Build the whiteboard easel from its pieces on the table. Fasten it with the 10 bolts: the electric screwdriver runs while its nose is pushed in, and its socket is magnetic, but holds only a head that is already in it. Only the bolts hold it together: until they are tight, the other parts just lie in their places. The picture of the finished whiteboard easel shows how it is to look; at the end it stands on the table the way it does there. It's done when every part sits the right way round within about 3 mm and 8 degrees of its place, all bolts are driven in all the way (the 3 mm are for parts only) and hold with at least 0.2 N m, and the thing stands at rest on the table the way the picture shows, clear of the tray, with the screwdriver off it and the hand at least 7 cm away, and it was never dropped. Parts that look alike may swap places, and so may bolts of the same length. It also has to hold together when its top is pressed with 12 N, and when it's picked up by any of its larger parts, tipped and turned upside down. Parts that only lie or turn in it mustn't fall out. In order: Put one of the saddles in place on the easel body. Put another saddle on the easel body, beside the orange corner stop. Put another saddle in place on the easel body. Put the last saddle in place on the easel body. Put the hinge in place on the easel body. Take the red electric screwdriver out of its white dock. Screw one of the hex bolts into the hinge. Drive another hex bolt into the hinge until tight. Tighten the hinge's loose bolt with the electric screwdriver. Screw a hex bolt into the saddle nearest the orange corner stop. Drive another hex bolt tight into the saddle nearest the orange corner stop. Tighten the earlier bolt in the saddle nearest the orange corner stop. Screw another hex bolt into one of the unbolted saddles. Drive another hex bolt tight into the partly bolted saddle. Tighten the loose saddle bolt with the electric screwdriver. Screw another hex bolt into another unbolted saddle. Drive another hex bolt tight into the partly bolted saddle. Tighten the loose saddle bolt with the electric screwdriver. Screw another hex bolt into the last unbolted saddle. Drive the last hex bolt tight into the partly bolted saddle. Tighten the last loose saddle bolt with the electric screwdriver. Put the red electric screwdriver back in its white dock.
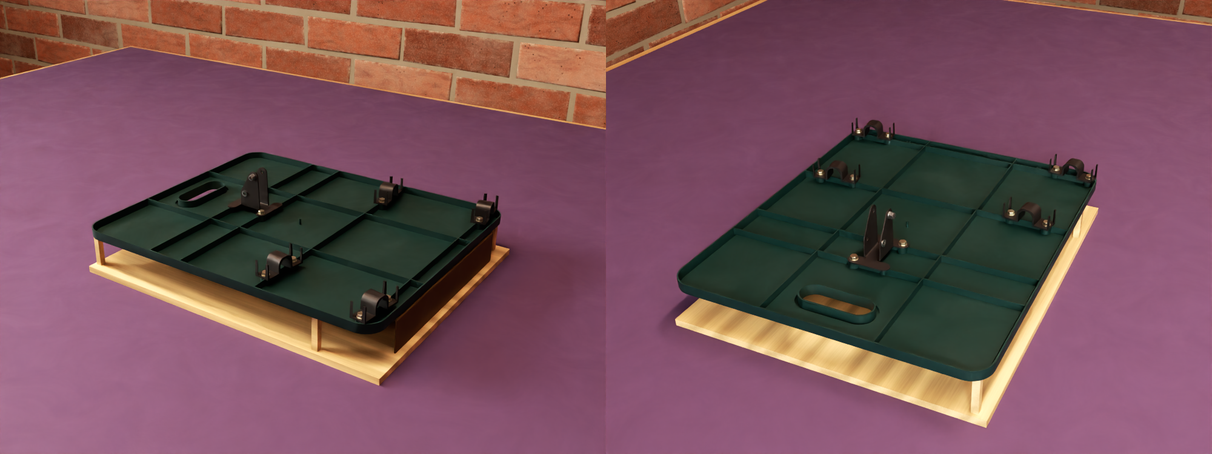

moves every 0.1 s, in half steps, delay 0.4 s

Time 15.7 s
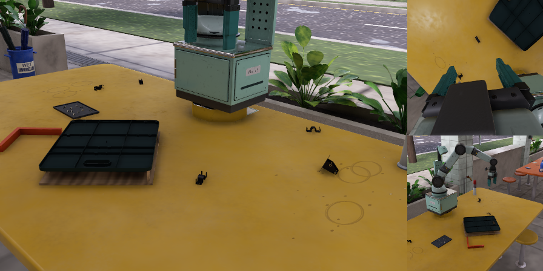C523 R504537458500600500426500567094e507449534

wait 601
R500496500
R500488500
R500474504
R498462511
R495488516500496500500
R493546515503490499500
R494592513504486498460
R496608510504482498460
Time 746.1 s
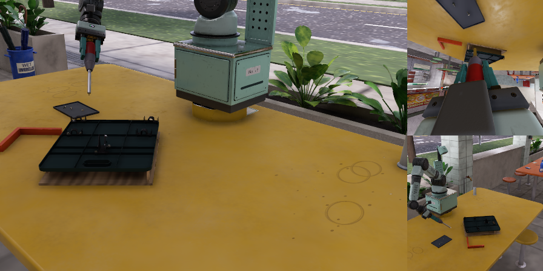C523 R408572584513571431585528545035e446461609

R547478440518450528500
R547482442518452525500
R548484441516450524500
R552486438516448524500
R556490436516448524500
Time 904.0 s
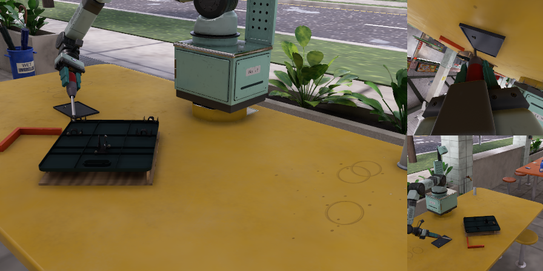C523 R387600591525549417571549550035e426513624

R500498500509518470500
R500500500509518470500
R500500500509516470500
R500498500510518469500
R500498500510518469500
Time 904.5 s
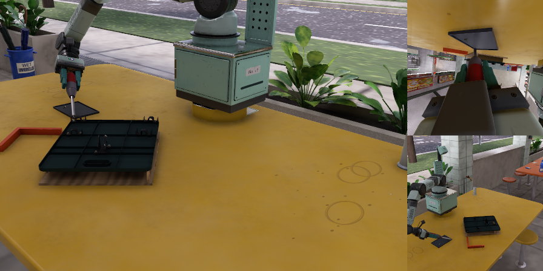C523 R387600591525549417589521540035e425512621

R500500500504512479500
R499504502493498500500
R498508503485490517500
R500510504484488523500
R501508503483486524500
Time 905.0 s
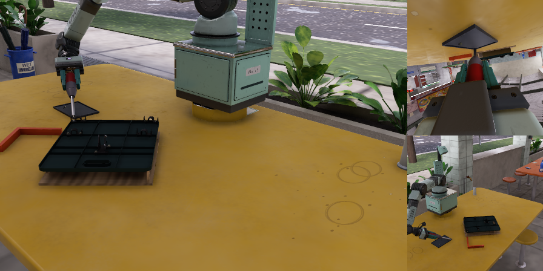C523 R387600591526549417596492525035e425513619

R501508503483486524500
R499508502483488524500
R500504500487488525500
R500500500492490521500
R499496502
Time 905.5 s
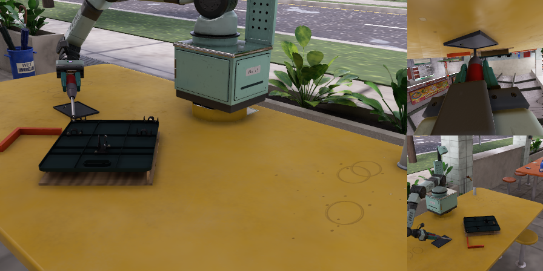C523 R387603592527543414593511534035e426521623

R499496506498498503500
R495494511
R496492514500500500500
R495490516503500499500
R494490517504500500500
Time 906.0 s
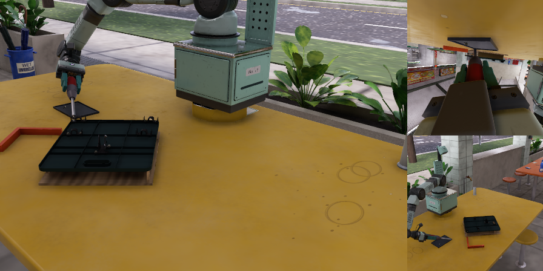C523 R386603592527540412587529540035e426523625

R494490517503500502500
R495494516502500501500
R497496512
hold
hold
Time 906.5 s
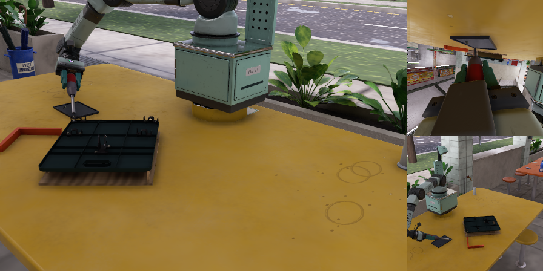C523 R385601596527542413587529541035e427522626

R499500502
hold
hold
Re505496510
hold
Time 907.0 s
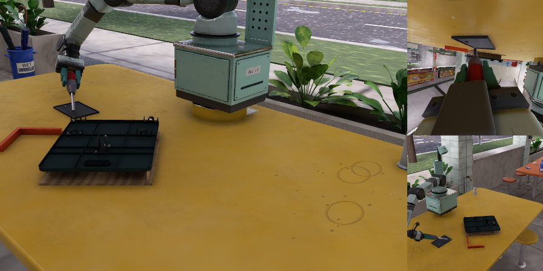C523 R385601598527543414587529541035e427523626

hold
hold
hold
R500498500
hold
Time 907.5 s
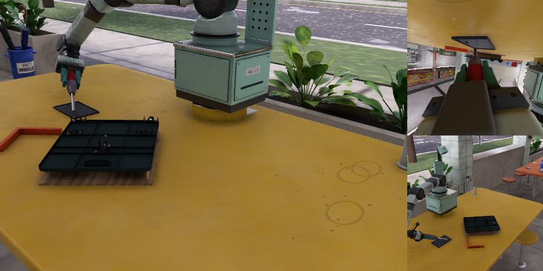C523 R384601598527543414587529541035e427523627

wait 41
R499494502
R499488506501500503500
R499480506503496511500
R497476505505492519500
R497468501508484533500
R498462496513476548500e510408495
R498458492515470556500
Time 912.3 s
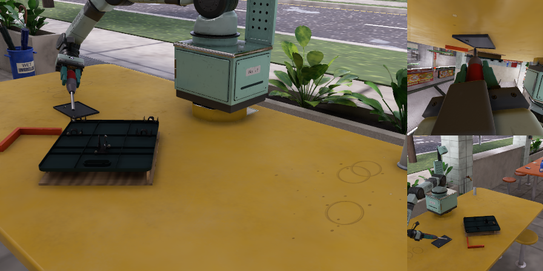C523 R384599599526544414585531542035e427520627

R499458490516466557500
R498460487519462554500
R496460483520460552500
R497464482520458548500
R500464481521454546500
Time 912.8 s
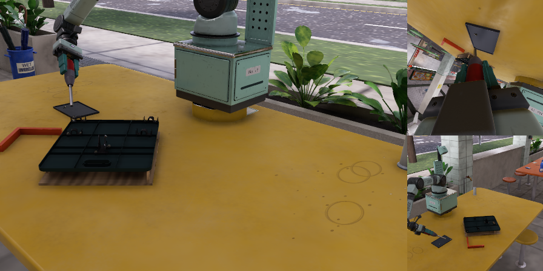C523 R384589598521564426554556563035e430497625

R501466479521452541500
R500468477522450540500
R499474478525448536500
R499474476527446533500
R497476475527444528500
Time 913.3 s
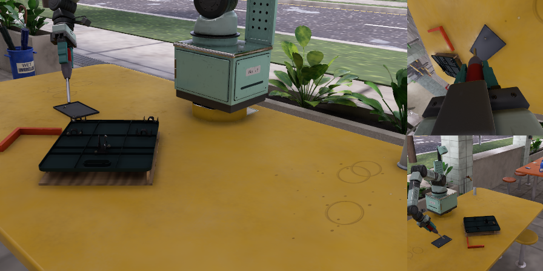C523 R383580593513585448496553585035e436476616

R497478475526444526500
R497482475527444521500
R497486475529444518500
R498488477525452513500
R498492485518464509500
